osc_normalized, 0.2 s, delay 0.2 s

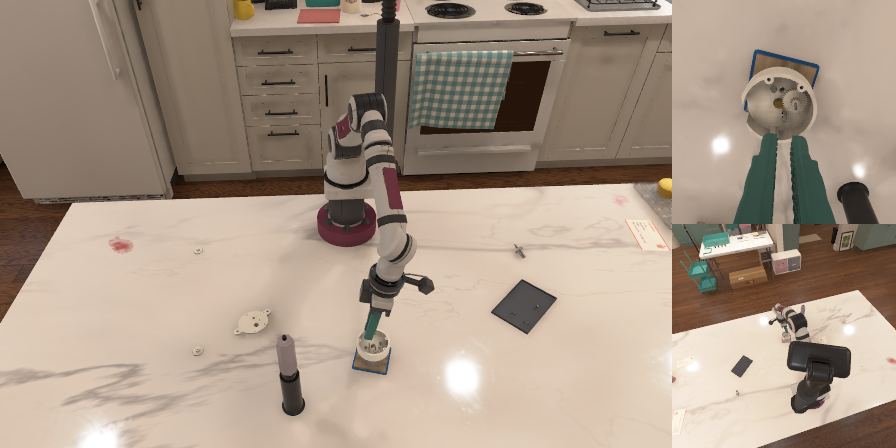R 460 26 106, -2 -18 -98, 99 -11 0, 10. Camera 1133 -48 964, -77 1 -64, 3 100 -2

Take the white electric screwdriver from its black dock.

[0.011, -0.092, 0.072, 0.127, -0.065, -0.112, 0.47]
